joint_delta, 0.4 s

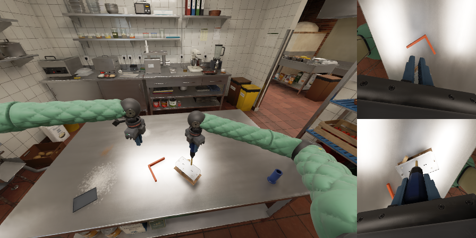R joints 57 47 -65 125 71 -101 132, 610 -159 984, 0 0 -100, -87 -49 0, 32. L joints 95 47 -99 125 89 -84 148, 619 139 1063, 0 0 -100, 94 -34 0, 9. Torso joints 756. Camera 151 -11 1532, 81 -10 -58, -13 -99 0

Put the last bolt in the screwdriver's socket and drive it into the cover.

R499500500500498501500489 L500500500500500500500501
